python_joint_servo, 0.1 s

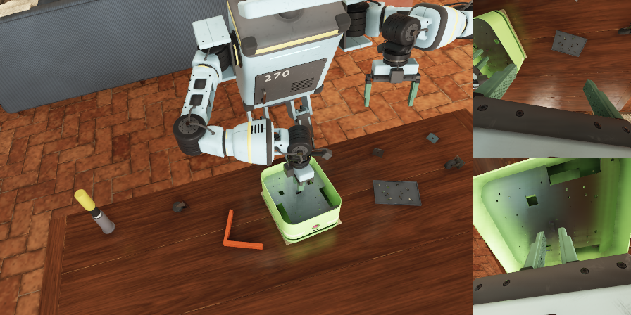R joints 105 29 -91 103 82 -87 158, 469 -97 901, 0 0 -100, 99 11 0, 22. L joints 122 52 -72 127 97 -98 56, 413 197 1113, 24 -9 -97, 34 94 0, 110. Torso joints 437. Base. Camera 1095 -323 1862, -64 5 -77, 23 97 -13
right.servo_j([1.838, 0.498, -1.586, 1.792, 1.435, -1.518, 2.758])
right.gripper.move(0.022)
left.servo_j([2.137, 0.906, -1.258, 2.214, 1.701, -1.713, 0.981])
left.gripper.move(0.110)
torso.move(0.437)
base.move(0.000, 0.000, 0.000)

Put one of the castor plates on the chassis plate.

right.servo_j([1.903, 0.575, -1.562, 1.872, 1.503, -1.559, 2.748])
left.servo_j([2.139, 0.903, -1.258, 2.214, 1.701, -1.714, 0.984])
